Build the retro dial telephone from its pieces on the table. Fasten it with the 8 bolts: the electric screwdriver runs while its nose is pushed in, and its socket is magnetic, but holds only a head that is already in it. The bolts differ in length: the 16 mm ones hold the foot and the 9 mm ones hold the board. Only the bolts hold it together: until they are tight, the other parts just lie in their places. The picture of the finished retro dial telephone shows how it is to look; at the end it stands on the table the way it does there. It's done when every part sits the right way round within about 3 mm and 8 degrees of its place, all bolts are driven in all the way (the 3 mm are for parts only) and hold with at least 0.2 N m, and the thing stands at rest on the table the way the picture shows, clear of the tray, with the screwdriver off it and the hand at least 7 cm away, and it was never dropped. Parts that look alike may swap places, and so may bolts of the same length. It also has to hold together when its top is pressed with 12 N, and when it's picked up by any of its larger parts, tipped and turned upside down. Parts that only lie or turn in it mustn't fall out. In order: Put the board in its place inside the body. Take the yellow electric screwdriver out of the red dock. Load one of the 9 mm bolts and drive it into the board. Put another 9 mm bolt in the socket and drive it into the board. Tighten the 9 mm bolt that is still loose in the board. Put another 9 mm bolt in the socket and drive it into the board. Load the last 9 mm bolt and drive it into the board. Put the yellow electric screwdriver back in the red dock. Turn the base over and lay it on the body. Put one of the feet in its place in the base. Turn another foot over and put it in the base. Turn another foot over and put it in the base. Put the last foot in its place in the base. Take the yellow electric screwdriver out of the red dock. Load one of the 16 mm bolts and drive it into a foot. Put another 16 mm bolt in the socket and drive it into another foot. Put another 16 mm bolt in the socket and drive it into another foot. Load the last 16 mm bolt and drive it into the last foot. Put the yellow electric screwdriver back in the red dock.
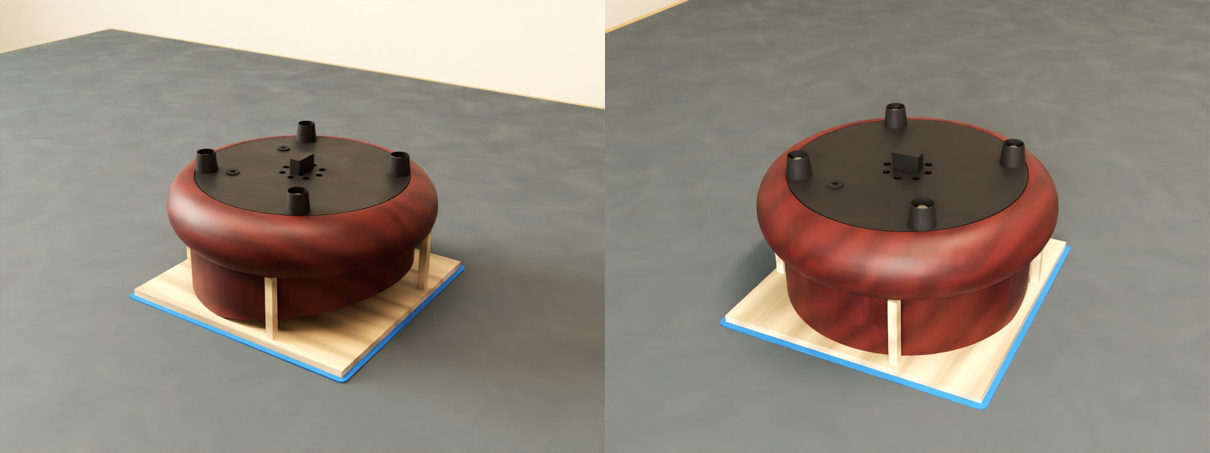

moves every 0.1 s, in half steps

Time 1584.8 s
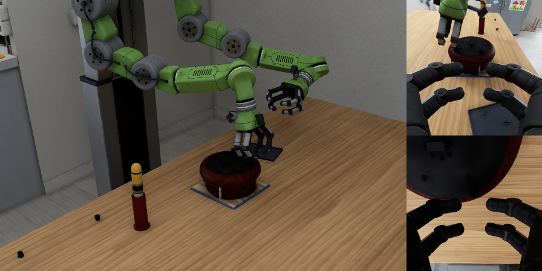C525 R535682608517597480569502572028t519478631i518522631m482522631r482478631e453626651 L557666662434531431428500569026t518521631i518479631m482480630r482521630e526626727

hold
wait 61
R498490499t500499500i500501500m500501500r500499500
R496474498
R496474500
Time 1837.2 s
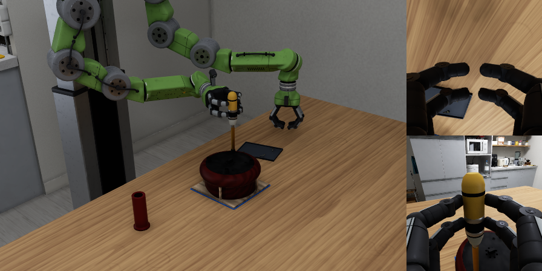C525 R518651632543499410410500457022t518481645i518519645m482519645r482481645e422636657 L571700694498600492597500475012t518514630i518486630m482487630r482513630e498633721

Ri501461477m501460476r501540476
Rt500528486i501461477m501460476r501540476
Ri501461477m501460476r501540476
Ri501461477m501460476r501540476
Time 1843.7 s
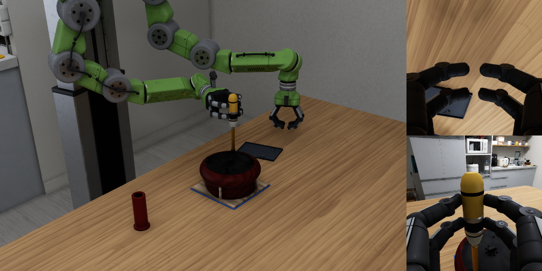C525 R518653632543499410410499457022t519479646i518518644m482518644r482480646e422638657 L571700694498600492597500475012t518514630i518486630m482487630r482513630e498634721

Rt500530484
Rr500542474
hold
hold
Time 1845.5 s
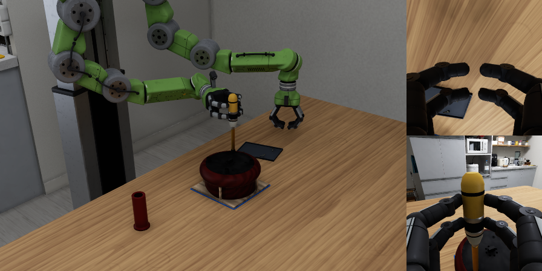C525 R518653632543499410410499457022t519480646i518518644m482518645r482480646e422638657 L571700694498600492597500475012t518514630i518486630m482487630r482513630e498634721

hold
Rm500462478
Ri500462479r500541475
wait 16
Rt499529484
hold
hold
hold
hold
hold
hold
hold
R496506498
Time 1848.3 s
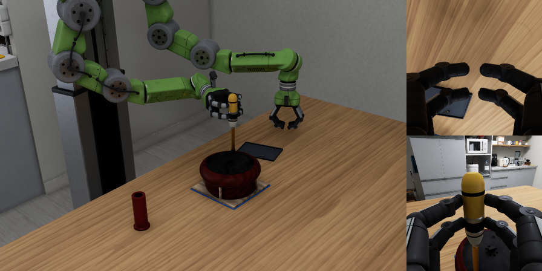C525 R518653632543499410410499457022t518481645i518519645m482519645r482481645e422638657 L571700694498600492597500475012t518514630i518486630m482487630r482513630e498634721

R496502498
R496498498
R496496498
R497496501
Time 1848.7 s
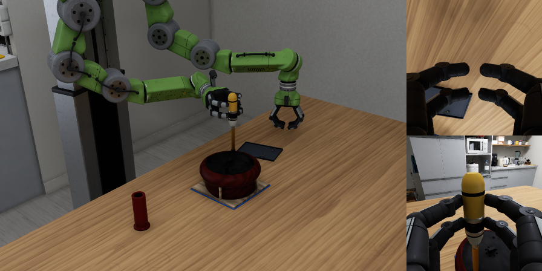C525 R518652632543499410410499457022t518481645i518519645m482519645r482481645e422638657 L571700694498600492597500475012t518514630i518486630m482487630r482513630e498634721

hold
hold
R496502498
R495506498
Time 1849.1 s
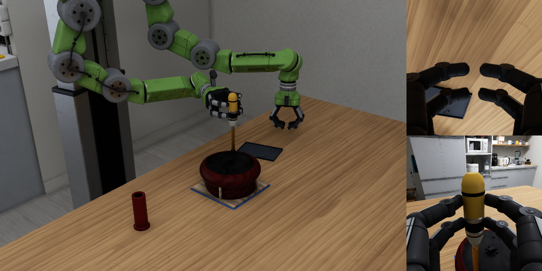C525 R518652632543499410410499457022t518481645i518519645m482519645r482481645e422638657 L571700694498600492597500475012t518514630i518486630m482487630r482513630e498634721

R496510500
R497512501
R498512499
Rt501528485i500461478m500460477
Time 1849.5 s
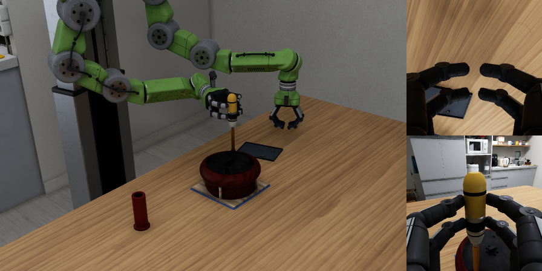C525 R518653633543499410410500457022t518484643i518522647m482522647r482484643e422638657 L571700695498600492597500475012t518514630i518486630m482487630r482513630e498634721

Rt501524489i500455472m500455472r500536480
Rt500521490i500453469m500453469r500533482
Rt500519492i500454471m500453470r500531485
Ri500453469m500454469r500533482
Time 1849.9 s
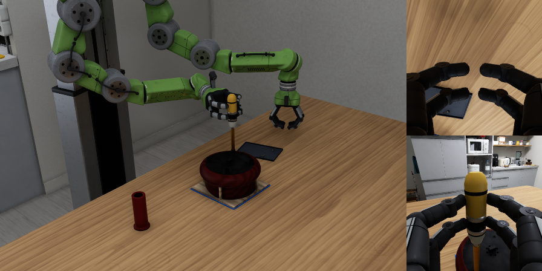C525 R518653632543499410410500457022t519483644i518521646m482521646r482483644e422638657 L571700694498600492597500475012t518514630i518486630m482487630r482513630e498634721

R497508497t500525488i500457474m500457473r500537479
Rt500527486i500459475m500459474r500539477
R499504497i500460476m500459475
R496498498
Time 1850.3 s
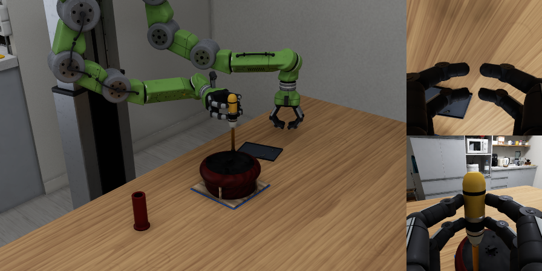C525 R518653632543499410410499457022t519482645i518520646m482520646r482482645e422638657 L571700694498600492597500475012t518514630i518486630m482487630r482513630e498634721

R496494498i500459476
R496492498
R498488499r500539477
R498480499
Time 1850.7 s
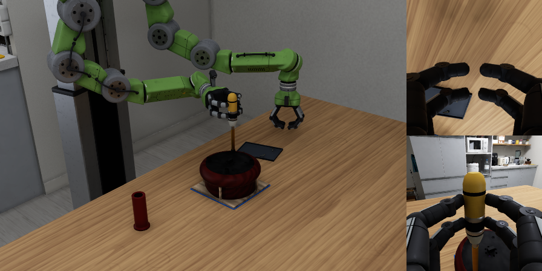C525 R518652632543500410410499457022t519482645i518520646m482520646r482482645e422638657 L571700694498600492597500475012t518514630i518486630m482487630r482513630e498634721

R497476501
R496484500
R496488500
R498490499
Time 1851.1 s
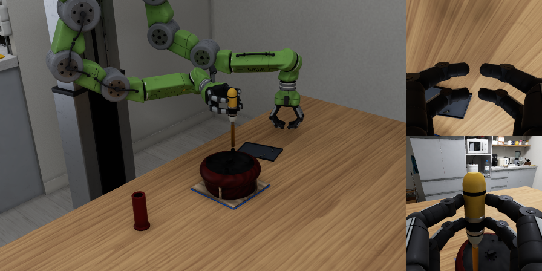C525 R518648632543500410410499457022t519482645i518520646m482520646r482482645e421637657 L571700694498600492597500475012t518514630i518486630m482487630r482513630e498634721

hold
hold
hold
hold
Ri500459475
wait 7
Rr500538478
hold
hold
hold
hold
Rm500459474
hold
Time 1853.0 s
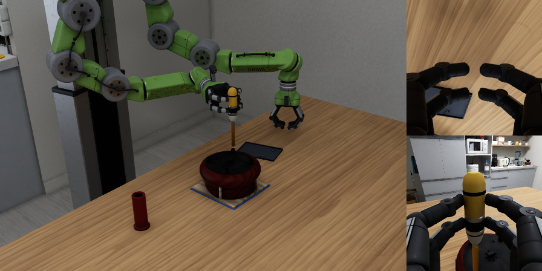C525 R518648632543500410410499457022t519482645i518520646m482520646r482482645e422637657 L571700694498600492597500475012t518514630i518486630m482487630r482513630e498634721

hold
hold
hold
hold
Rt500527487
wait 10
Rr500538479
hold
hold
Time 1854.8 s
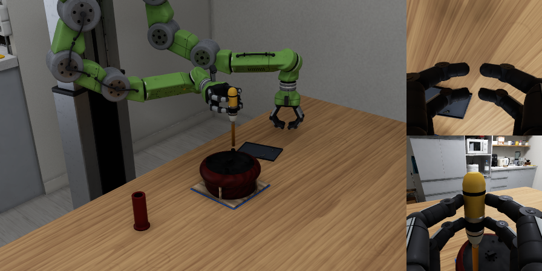C525 R518648632543500410410499457022t519482645i518520646m482519646r482481645e422637657 L571700694498600492597500475012t518514630i518486630m482487630r482513630e498634721

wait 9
Ri500459474
hold
hold
Ri500459475
Rt500527486
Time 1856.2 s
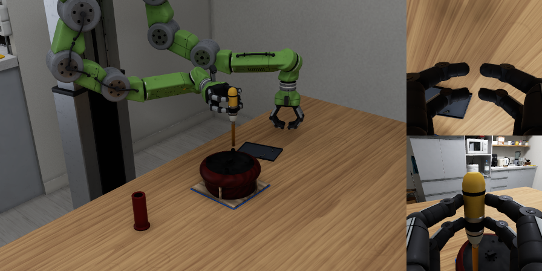C525 R518648632543500410410499457022t518481645i518519645m482519645r482481645e422637657 L571700694498600492597500475012t518514630i518486630m482487630r482513630e498634721

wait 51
R496496500
R496490498
R497482497503502497500 L496498498
R494476493511502496500 L490500489
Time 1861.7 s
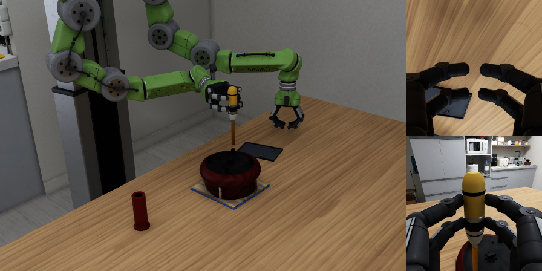C525 R518646632542500409409500458022t518481645i518519645m482519645r482481645e421636657 L571700694498600492597500475012t518514630i518486630m482487630r482513630e498634721

R491472490516504494500 L482504477
R489476486523506493500m500459474 L471508463
R487486485528508491500 L463510451
R485500489532510488500 L457514439
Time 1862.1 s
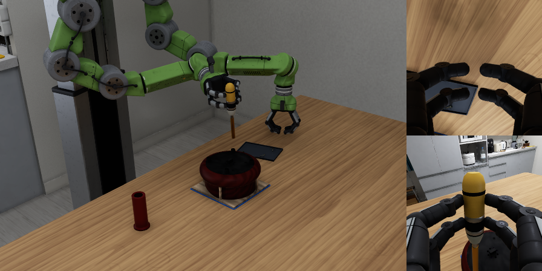C525 R516642629539513409408512462022t518481645i518519645m482519645r482481645e420634656 L565702687498600492597500475012t518514630i518486630m482487630r482513630e494635718

R485512493532510488500 L455514434
R483522494532512488500 L456514437500500500500
R484524493532514488500 L464510444
R484526493531514490500 L472506459
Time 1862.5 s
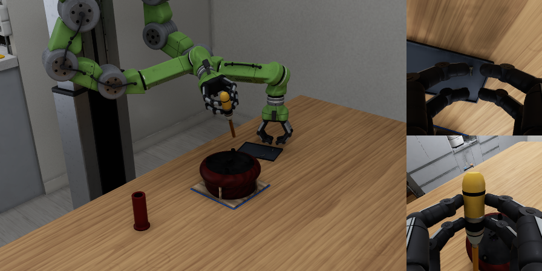C525 R513647628534530411407527473022t518481645i518519645m482519645r482481645e420634655 L557705674498600492597500475012t518514630i518486630m482487630r482513630e490637714

R483528494531514490500 L482504477
R481530498531516490500 L491500491
R481532503531516490500 L495498498
R483536508529516489500
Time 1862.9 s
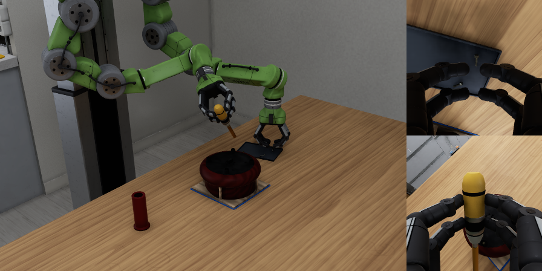C525 R509655627527550418408540494022t518481645i518519645m482519645r482481645e420633654 L554706670498600492597500476012t518514630i518486630m482487630r482513630e489637714

R483538510529518489500
R481538509528520491500
R480536511528520491500
R483534514528520491500
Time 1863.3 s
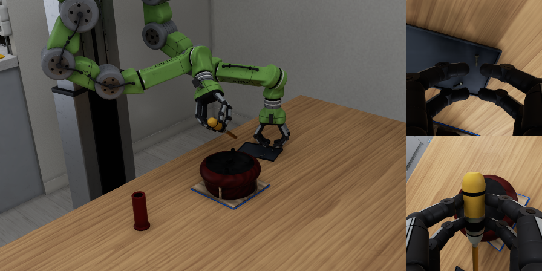C525 R505665630521565427413546516022t518481645i518519645m482519645r482481645e419633653 L554706670498600492597500475012t518514630i518486630m482487630r482513630e489637714

R482532516528520491500
R481530518527520493500
R482528520529522493500
R484526521527522493500
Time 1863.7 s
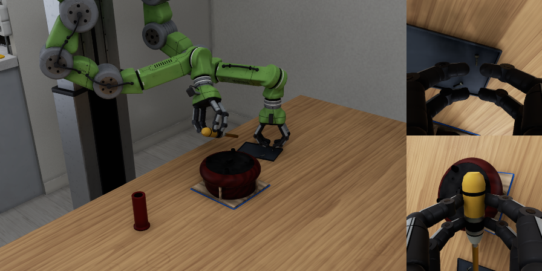C525 R502672634515578439420546539022t518481645i518519645m482519645r482481645e418632653 L554706670498600492597500475012t518514630i518486630m482487630r482513630e489637714

R483524523527522494500t500527487
R480526524527524494500
R481526527527524494500
R483528528526524496500
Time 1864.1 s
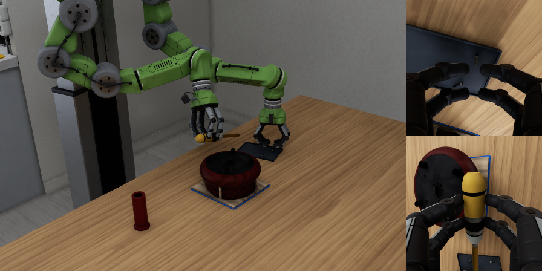C525 R498679640509588454431539561022t518481645i518519645m482519645r482481645e417631652 L554706670498600492597500475012t518514630i518486630m482487630r482513630e489637714

R485528528526524496500
R487530529526524496500
R486530531526524496500
R484532530525526498500
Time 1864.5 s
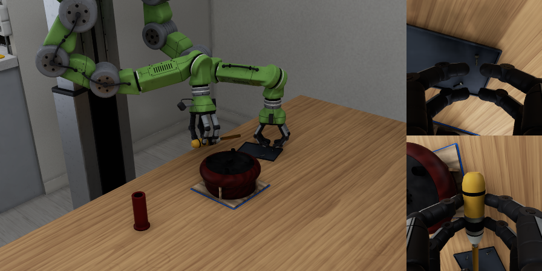C525 R495686647505595470445527579022t518481645i518519645m482519645r482481645e417631651 L554706670498600492597500475012t518514630i518486630m482487630r482513630e489637714

R484534530527526499500
R487540529526526501500
R487548529523524502500
R490552528522522501500
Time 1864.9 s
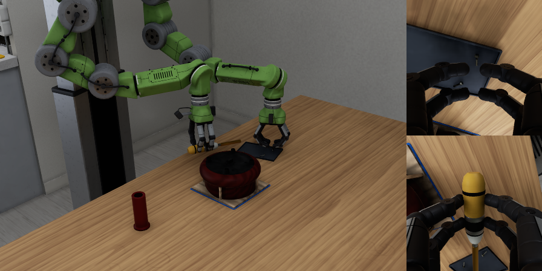C525 R493696654500599488462511592022t518481645i518519645m482519645r482481645e416632651 L554706670498600492597500475012t518514630i518486630m482487630r482513630e489637714

R491550525518518499500
R494536519512514499500
R495522511507508499500
R496508505
